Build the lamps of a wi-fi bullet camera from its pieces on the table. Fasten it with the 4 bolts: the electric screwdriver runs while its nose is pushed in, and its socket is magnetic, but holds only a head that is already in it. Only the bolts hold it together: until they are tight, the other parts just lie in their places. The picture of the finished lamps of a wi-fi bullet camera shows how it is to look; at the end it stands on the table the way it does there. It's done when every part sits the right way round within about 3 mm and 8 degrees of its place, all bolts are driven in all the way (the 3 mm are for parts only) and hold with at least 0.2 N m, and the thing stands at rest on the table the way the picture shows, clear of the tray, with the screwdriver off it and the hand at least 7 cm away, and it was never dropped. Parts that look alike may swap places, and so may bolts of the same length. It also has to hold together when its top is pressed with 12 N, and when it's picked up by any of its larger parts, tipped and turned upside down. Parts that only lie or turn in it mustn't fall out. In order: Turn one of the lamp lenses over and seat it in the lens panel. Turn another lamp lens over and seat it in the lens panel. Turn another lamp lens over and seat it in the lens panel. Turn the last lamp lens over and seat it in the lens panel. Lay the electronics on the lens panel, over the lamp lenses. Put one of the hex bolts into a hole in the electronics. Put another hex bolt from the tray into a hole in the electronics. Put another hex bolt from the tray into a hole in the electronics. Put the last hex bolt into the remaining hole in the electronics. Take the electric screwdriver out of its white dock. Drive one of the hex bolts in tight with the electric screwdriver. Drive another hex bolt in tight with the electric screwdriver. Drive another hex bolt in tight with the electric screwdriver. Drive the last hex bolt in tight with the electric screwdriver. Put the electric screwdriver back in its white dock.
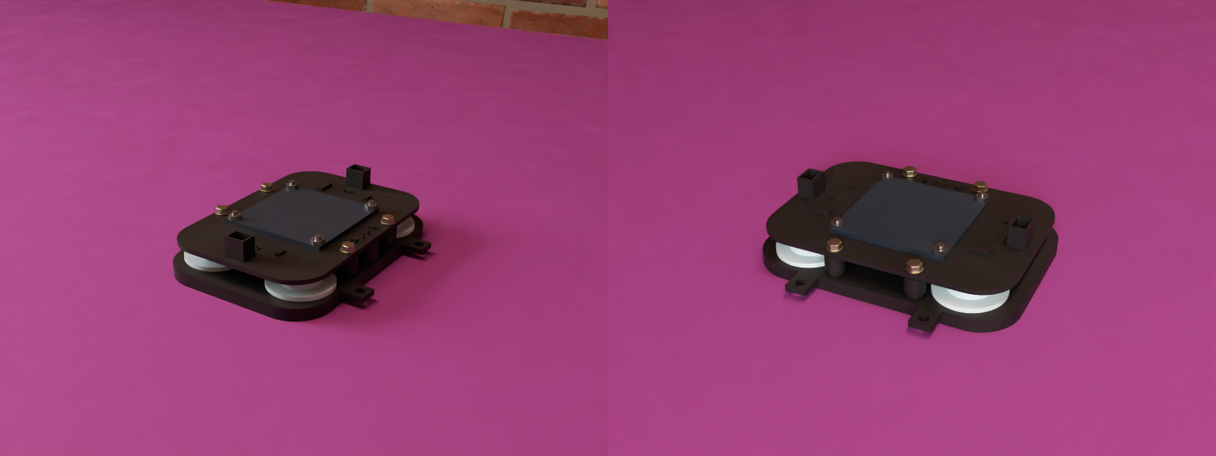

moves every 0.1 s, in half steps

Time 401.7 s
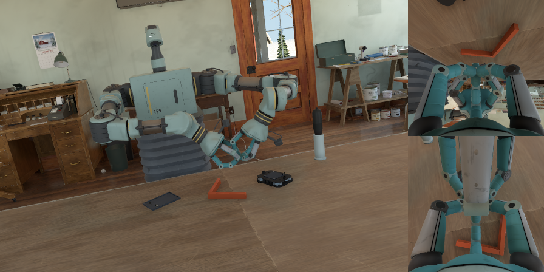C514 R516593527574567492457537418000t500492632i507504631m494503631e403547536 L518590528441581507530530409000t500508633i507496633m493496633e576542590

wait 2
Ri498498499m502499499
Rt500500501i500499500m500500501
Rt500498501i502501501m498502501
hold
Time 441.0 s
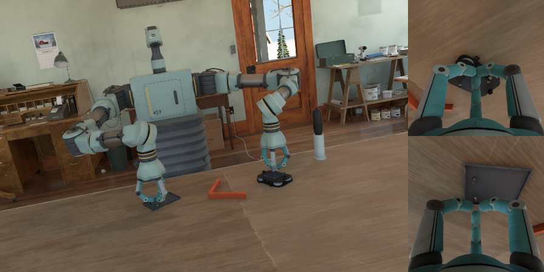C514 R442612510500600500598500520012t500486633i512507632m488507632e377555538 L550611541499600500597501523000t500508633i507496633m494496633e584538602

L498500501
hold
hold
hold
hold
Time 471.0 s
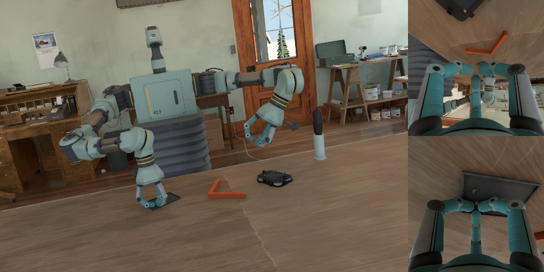C514 R441618512506600494596496527008t500488632i510506631m490506631e371561541 L533579528442581507531530410012t500514633i512493633m488493632e579533594

Rm503498498
Rt500501500i498499499m502498499
Rt500501500m502499499
R500496503
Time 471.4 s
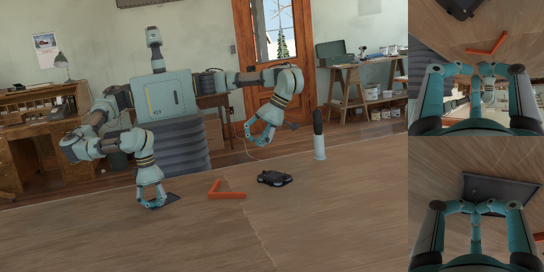C514 R441618512506600494596496527002t500491631i508505630m493504630e371561541 L532579528442581507531530410012t500514633i512493633m488493632e579532594

R500486503t500501500
R500474503i498499499
R498464501
R498462501t500501500i498498499m502499500
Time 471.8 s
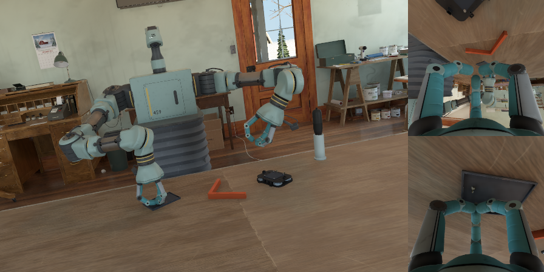C514 R442615513506600494596496527002t500491631i507505630m493504630e371560541 L532579528442581507531530410012t500514633i512493633m488493632e579532594

R498470501
hold
Rt500502500i497499499
R498496501
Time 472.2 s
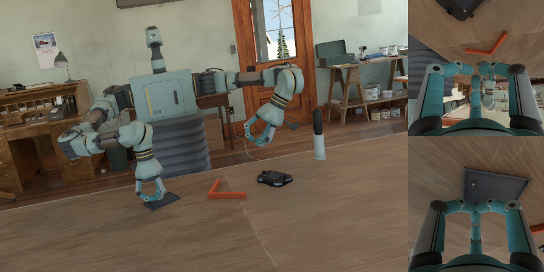C514 R442612513506600494596496527000t500491631i507504631m493504630e371558540 L533579528442581507531530410012t500514633i512493633m488493632e579532594

Rm502499499
Rt500502499i497498498
Rm503498499
hold
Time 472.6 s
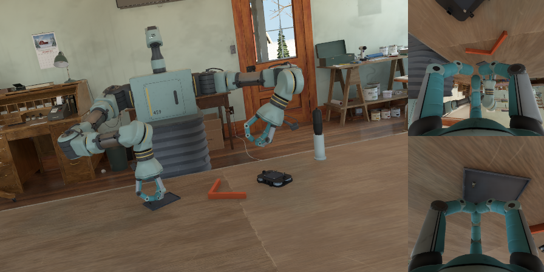C514 R442612513506600494596496527000t500492631i507504631m493504631e371558540 L533579528442581507531530410012t500514633i512493633m488493632e579532594

hold
hold
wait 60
L497498502
R504486502500496500500 L484504500
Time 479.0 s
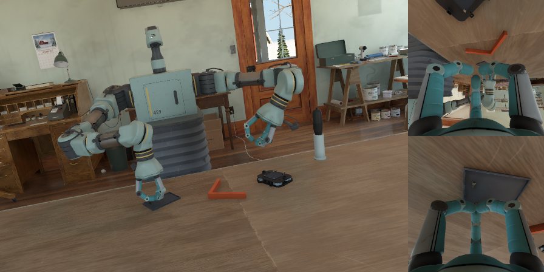C514 R442612513506600494596496527000t500492631i507504631m494504631e371558540 L532579528442581507531530410012t500514633i512493633m488493632e579532594

R511472504499490498500 L469512499
R522466508495470497500 L449524497498502501500
R530468512489448493500 L438532495
R538474513485426491500 L439536497
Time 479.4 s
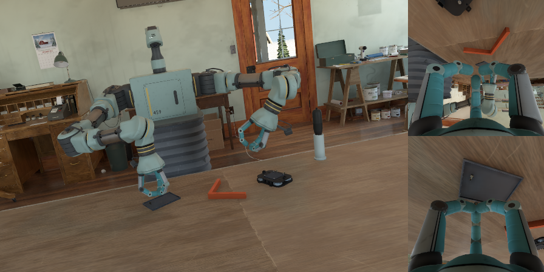C514 R445608514509599492590495542000t500492631i507504631m494504631e372555539 L526583527442581507530530409012t500514633i512493633m488493632e578535592

R542478515483414491500 L447534501
R547478514481406489500 L464524503
R552480515480404488500 L478514504
R558480516480402488500
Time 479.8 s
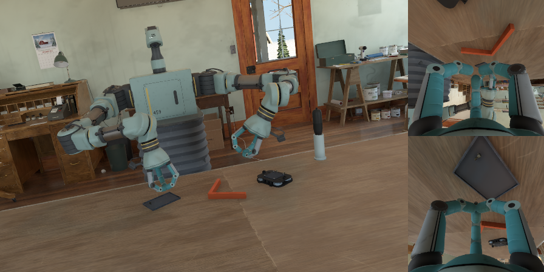C514 R453605515519598490559497581000t500492631i507504631m494504631e373553538 L520587527442581507530529409012t500514633i512493633m488493632e577538590

R562480518479402489500
R563480519477402487500
R560478519476402488500
R560478519471404489500
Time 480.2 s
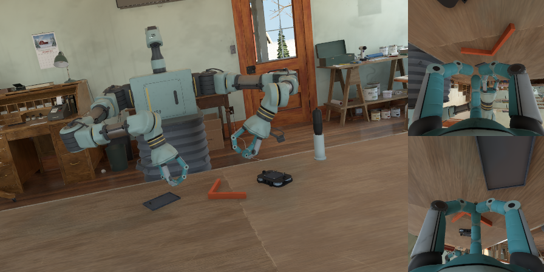C514 R463602518530595491511506599000t500492631i507504631m494504631e376551537 L520588527441581507530529409012t500514633i512493633m488493632e577538590

R560478519464406490500i496498498
R560480519459408489500
R560480519456408489500
R562480518456410489500t500503499
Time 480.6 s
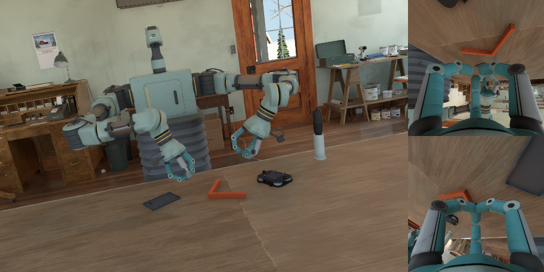C514 R472599520539591489463527589000t500492632i507504632m494504631e379549536 L520588527441581507530529409012t500514633i512493633m488493632e577538590

R561480516456410489500
R562478515456410489500
R564480514456410489500m503498498
R565480515454410490500i496497497
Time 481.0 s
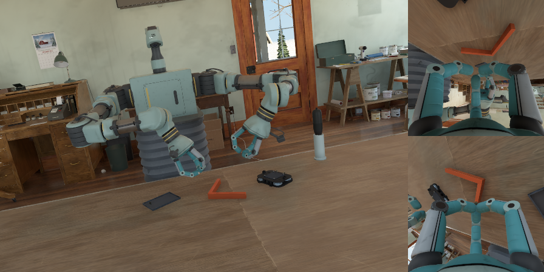C514 R483597522549586490430547554000t500492632i507504632m494504632e383547535 L520588527441581507530529409012t500514633i512493633m488493632e577538590

R564480516449414489500
R562478518444416490500
R560478519439420490500
R560478519436422489500
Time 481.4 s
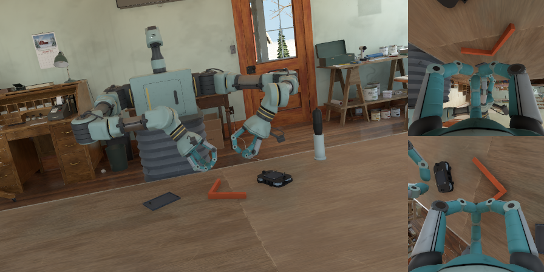C514 R493594524558581489419559503000t500492632i507504632m494504632e388545535 L520588527441581507530529409012t500514633i512493633m488493632e577538590

R560480519436424489500
R559482517436424489500
R558484518434424491500
R551488516436424489500
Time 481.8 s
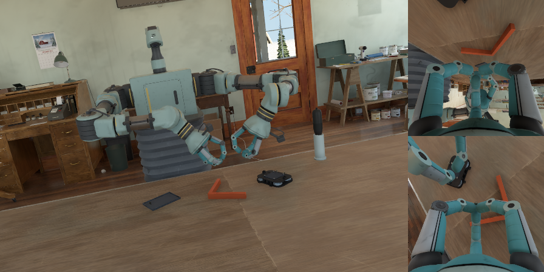C514 R503591526567574488431554452000t500492632i507504632m494504632e393543534 L520588527441581507530529409012t500514633i512493633m488493632e577538590

R547490514439428490500
R547496511450442491500
R553500509464458493500
R552510508476476496500
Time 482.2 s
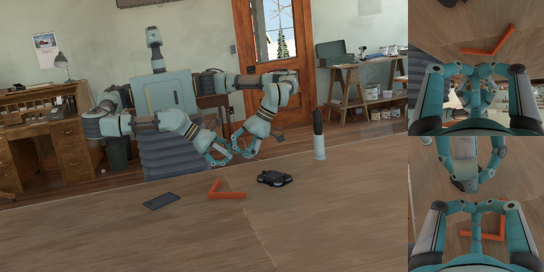C514 R511591527573568491453540421000t500492632i507504632m494504632e397542534 L520587527441581507530529409012t500514633i512493633m488493632e577538590

R545518503488486497500
R531518501
hold
R504504502
